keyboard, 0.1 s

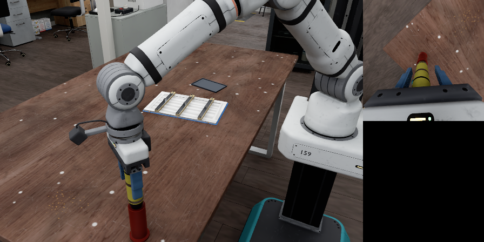R -108 441 491, 0 100 0, -49 0 87, 59. Base. Camera 603, 0 51 86, 100 0 0

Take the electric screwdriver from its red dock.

-
